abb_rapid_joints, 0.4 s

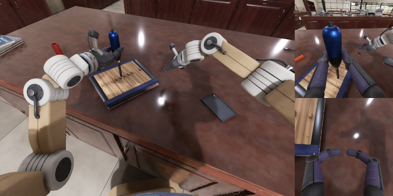R joints 72 20 -58 50 -49 -31 153, 681 -220 82, 64 15 -76, 41 -89 17, 12, tips 0 -15 130, 0 14 131. L joints 36 -9 -5 101 -47 -51 121, 582 21 264, 77 -60 -21, -61 -79 6, 14, tips 0 -9 150, 0 -39 157. Torso joints 429. Base. Head -8 50. Camera 106 -12 533, 63 -9 -77, -14 -99 0
T_ROB_R: MoveAbsJ [72.1,19.7,-57.6,50.4,-48.5,-31.4,152.5], vmax, fine, tool0;
T_ROB_R: g_MoveTo 11.8;
T_ROB_R: Set_thumb [0.0,-14.6,130.1];
T_ROB_R: Set_index [0.0,13.8,130.5];
T_ROB_L: MoveAbsJ [35.9,-9.2,-4.7,100.7,-46.8,-51.2,120.8], vmax, fine, tool0;
T_ROB_L: g_MoveTo 13.8;
T_ROB_L: Set_thumb [0.0,-8.7,150.1];
T_ROB_L: Set_index [0.0,-39.0,156.6];
Set_torso [429.3];
Set_base [0.0,0.0,0.0];
Set_head [-8.1,50.1];

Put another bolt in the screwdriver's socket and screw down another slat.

T_ROB_R: MoveAbsJ [82.6,12.9,-55.1,23.4,-66.2,-33.5,148.4], vmax, fine, tool0;
T_ROB_R: Set_thumb [0.0,-15.0,130.1];
T_ROB_R: Set_index [0.0,13.7,130.6];
T_ROB_L: MoveAbsJ [35.9,-9.2,-4.7,100.8,-46.9,-51.3,120.8], vmax, fine, tool0;
T_ROB_L: g_MoveTo 0.3;
T_ROB_L: Set_thumb [3.0,-58.5,108.2];
T_ROB_L: Set_index [-3.0,26.6,138.6];
Set_base [-0.1,-0.2,0.0];
Set_head [-8.0,50.1];
